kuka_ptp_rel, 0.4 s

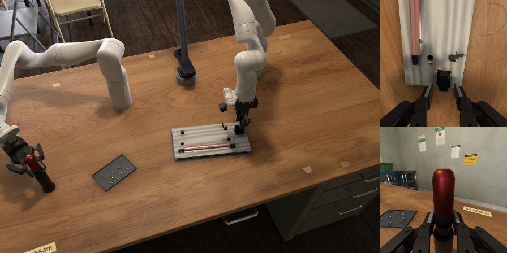R joints -118 100 -76 88 7 57 103, 398 -680 123, 86 50 -9, 50 -87 0, 32. L joints 61 35 39 114 -31 42 94, 395 108 88, 0 1 -100, -99 12 0, 40. Camera 1155 -357 1109, -60 20 -77, 31 95 0

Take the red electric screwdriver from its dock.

R: PTP_REL {A1 -0.33, A2 -5.98, A3 -3.41, A4 2.93, A5 -3.30, A6 -0.86, A7 -4.35}
R: GRIP(22.3)
L: PTP_REL {A1 4.72, A2 -2.21, A3 6.99, A4 -2.13, A5 1.00, A6 6.28, A7 -15.48}
